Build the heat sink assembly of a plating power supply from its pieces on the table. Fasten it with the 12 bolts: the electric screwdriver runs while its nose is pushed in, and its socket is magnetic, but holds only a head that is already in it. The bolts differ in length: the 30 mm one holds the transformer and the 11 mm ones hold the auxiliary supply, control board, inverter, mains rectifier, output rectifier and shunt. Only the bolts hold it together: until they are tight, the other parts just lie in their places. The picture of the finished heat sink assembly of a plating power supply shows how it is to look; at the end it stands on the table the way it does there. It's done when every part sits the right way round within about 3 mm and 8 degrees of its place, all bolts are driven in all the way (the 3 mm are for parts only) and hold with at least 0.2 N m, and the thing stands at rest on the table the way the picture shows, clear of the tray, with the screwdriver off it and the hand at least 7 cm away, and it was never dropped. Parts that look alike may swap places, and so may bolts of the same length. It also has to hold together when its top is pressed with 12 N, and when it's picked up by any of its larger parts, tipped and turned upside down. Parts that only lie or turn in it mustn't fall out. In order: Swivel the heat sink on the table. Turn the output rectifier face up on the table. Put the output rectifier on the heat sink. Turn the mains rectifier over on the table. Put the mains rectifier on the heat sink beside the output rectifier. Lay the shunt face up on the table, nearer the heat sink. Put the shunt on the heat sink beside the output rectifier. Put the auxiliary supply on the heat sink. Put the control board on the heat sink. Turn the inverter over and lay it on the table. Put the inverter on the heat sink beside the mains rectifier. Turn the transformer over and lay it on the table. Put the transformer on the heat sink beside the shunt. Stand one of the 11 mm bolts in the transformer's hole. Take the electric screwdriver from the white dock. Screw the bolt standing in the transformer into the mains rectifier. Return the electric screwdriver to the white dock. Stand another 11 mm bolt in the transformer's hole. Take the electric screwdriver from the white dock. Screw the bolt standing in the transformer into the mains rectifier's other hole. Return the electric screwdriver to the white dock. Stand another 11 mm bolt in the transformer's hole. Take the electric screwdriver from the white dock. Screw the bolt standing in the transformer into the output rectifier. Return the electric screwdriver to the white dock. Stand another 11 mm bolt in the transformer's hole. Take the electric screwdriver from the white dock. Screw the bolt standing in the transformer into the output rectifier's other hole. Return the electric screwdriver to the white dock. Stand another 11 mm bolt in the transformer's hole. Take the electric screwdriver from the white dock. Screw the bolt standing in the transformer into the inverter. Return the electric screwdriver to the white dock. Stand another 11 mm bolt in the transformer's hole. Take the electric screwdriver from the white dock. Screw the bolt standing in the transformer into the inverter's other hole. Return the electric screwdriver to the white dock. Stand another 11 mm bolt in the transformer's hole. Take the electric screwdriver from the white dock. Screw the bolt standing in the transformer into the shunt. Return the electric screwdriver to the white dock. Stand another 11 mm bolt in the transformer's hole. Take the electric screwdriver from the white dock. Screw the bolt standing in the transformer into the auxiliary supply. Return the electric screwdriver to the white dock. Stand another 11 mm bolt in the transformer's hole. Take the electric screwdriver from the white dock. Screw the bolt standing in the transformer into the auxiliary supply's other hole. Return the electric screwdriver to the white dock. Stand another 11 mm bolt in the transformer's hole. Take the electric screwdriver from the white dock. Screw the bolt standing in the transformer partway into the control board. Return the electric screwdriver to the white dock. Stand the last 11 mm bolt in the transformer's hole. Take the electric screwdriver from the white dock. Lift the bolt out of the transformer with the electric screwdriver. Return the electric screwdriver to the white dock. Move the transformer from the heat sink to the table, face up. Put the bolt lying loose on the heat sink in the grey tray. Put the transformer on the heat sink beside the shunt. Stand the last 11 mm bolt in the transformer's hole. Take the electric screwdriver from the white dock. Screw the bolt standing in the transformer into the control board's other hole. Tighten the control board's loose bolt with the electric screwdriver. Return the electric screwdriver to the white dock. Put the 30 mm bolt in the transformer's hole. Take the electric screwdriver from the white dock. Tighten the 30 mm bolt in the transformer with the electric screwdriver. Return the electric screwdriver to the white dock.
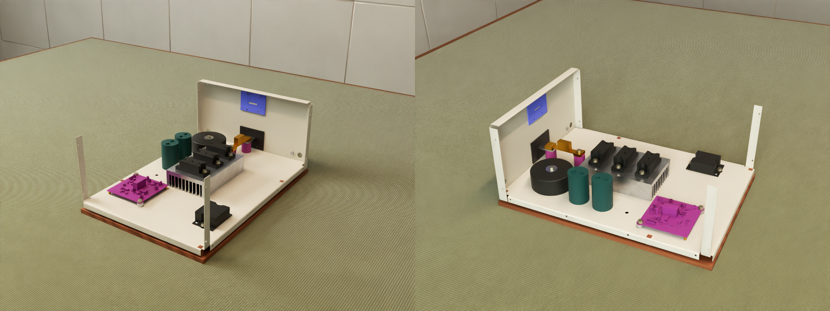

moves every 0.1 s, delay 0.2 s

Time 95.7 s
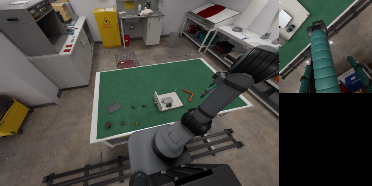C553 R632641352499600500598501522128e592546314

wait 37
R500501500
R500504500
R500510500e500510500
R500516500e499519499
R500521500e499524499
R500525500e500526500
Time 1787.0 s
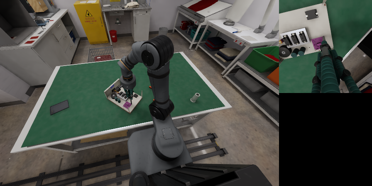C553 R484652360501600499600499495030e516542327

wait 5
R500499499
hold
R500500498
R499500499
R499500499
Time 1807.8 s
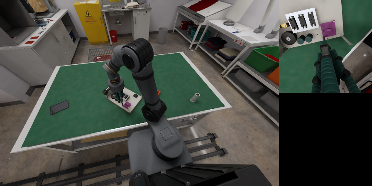C553 R464654356501600499600499495030e500544327

R501492500
R504484501
R509475501
R516470502
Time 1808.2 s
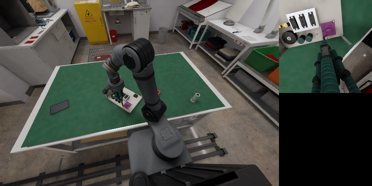C553 R465652355501600499600499495030e501544325

R524466503
R531464504
R535464503e528495484
R538470504
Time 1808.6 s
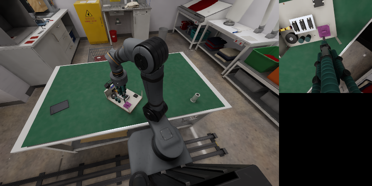C553 R473638356500600500600500495030e511541321

R541477504
R546486505
R550494505
R551498505
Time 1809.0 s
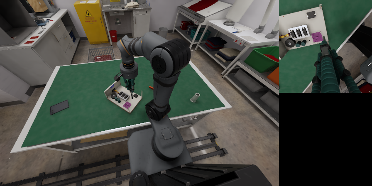C553 R490626358500600500600500495030e524539314

R551499505
R552500504
R553500505
R553500505
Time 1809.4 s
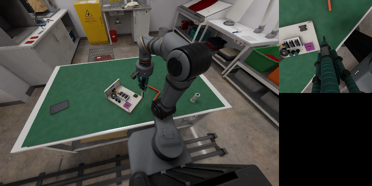C553 R512625361500600500600500495030e535539309

R552499506
R551499506
R551499506
R551499506
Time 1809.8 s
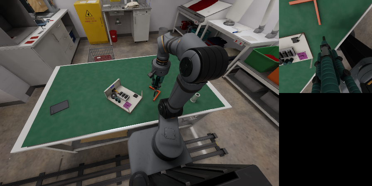C553 R535626363500600499600500495030e544539307

R551500505
R551500505
R551499505
R551498505
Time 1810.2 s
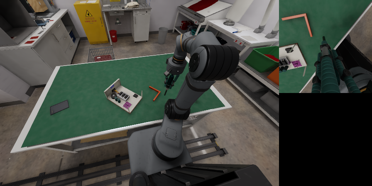C553 R558626366500600499600500495030e551539308

R551499505
R551499505
R551499505
R552500506
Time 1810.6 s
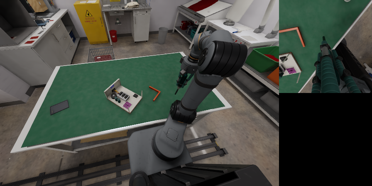C553 R580626368499600499600500495030e560539313

R552500506
R552502506
R552504506
R550506506
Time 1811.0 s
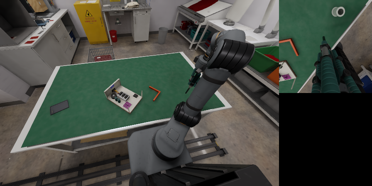C553 R603626371499600499600501495030e572542320

R548509505
R540514504
R530519503
R518524503
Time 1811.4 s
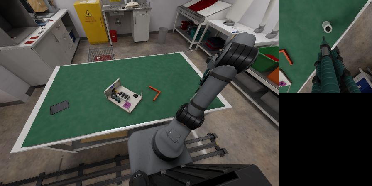C553 R625630373499600499600501495030e586548327

R508528502
R501531501
R499532500
R498530500
